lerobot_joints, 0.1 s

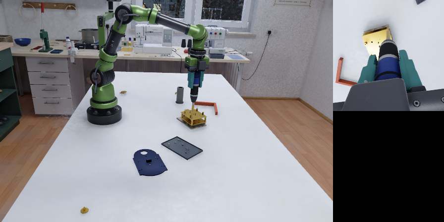R joints 30 20 21 88 -33 87 34, 420 -105 219, 0 -1 -100, -93 -38 0, 35. Camera 222 -1189 571, 7 91 -41, 100 -5 4
{"j1.pos": 30.3, "j2.pos": 20.2, "j3.pos": 21.4, "j4.pos": 87.7, "j5.pos": -33.3, "j6.pos": 87.3, "j7.pos": 34.3, "grip.pos": 37}

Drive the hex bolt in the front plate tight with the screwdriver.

{"j1.pos": 30.2, "j2.pos": 19.8, "j3.pos": 21.3, "j4.pos": 85.8, "j5.pos": -34.2, "j6.pos": 90.1, "j7.pos": 32.9, "grip.pos": 0}
